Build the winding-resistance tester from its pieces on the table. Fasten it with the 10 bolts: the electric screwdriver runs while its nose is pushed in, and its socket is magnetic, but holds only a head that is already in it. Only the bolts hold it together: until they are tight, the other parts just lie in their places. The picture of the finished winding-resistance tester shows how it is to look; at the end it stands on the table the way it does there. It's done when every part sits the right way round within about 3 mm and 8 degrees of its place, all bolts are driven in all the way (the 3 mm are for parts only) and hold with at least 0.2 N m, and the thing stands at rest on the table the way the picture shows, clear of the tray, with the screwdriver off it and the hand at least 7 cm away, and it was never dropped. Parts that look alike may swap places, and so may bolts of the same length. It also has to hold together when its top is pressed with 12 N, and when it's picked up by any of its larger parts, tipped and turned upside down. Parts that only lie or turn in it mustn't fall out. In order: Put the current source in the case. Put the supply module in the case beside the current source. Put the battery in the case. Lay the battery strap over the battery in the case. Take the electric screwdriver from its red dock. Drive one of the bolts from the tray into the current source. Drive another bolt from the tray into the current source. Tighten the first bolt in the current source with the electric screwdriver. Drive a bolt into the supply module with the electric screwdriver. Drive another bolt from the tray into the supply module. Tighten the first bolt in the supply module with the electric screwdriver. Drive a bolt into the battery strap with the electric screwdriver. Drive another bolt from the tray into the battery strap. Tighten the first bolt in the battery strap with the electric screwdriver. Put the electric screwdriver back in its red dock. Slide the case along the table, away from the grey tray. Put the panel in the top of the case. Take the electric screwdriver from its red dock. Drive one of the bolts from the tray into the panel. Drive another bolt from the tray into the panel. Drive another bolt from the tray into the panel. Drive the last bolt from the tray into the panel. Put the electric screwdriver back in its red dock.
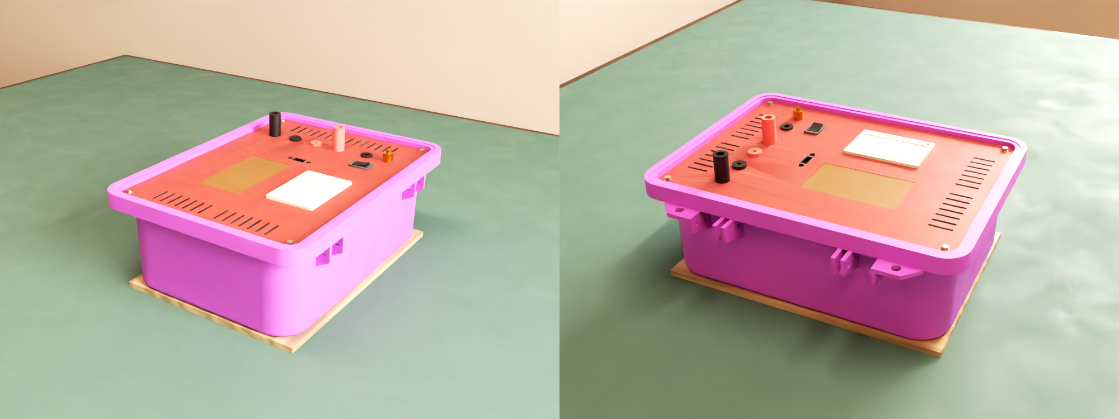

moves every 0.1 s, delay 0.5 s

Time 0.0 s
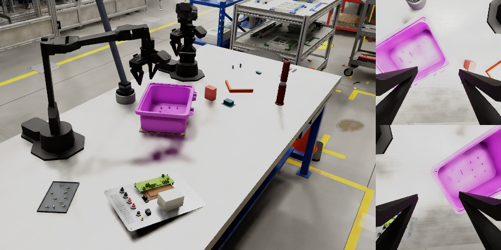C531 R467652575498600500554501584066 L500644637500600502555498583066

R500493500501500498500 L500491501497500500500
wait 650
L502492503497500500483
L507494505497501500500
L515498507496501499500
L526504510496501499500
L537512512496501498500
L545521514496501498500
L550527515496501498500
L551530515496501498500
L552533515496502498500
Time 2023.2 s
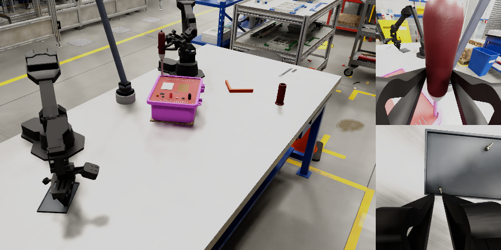C531 R414709461496600500483500599012 L471652672426531440438502578035

hold
hold
hold
hold
hold
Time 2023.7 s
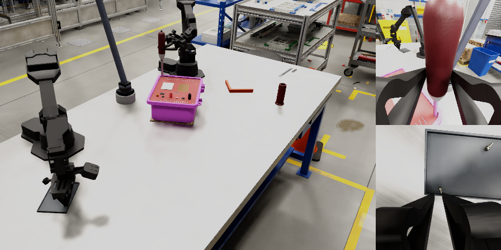C531 R414709461496600500483500599012 L471652672426531440438502578035

hold
hold
hold
hold
hold
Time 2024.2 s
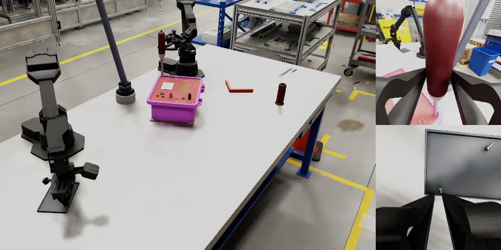C531 R414709461496600500483500599012 L471652672426531441438502578035

hold
hold
hold
hold
hold
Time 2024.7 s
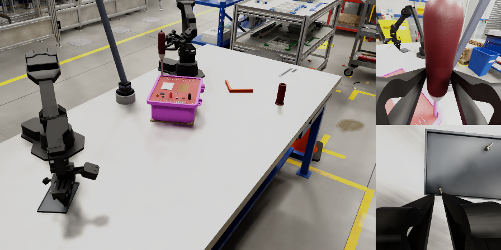C531 R414709461496600500483500599012 L471652672426531441438502578035

hold
hold
hold
L500490497
hold
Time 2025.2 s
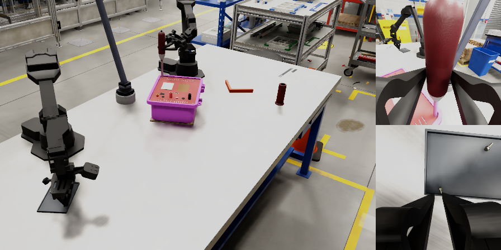C531 R414709461496600500483500599012 L471652672426531441438502578035

hold
hold
hold
hold
hold
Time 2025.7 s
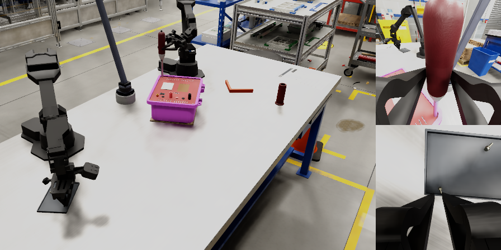C531 R414709461496600500483500599012 L471652672426531441438502578035

hold
hold
hold
hold
hold
